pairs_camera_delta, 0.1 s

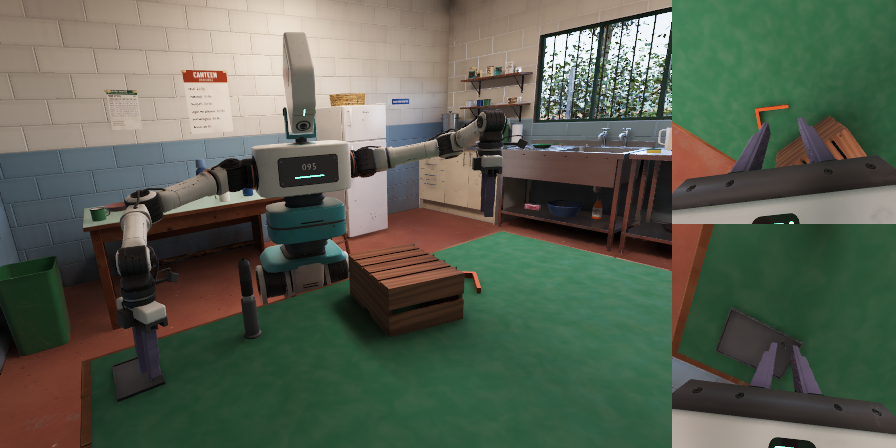R -423 330 863, 2 97 22, 80 12 -59, 26. L 454 -42 1142, 5 96 26, -20 27 -94, 53. Base. Camera 555, -5 -96 -26

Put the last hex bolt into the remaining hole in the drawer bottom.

R: position x=-1 y=+5 z=+2 grip=-7 | L: position x=+0 y=+0 z=+0
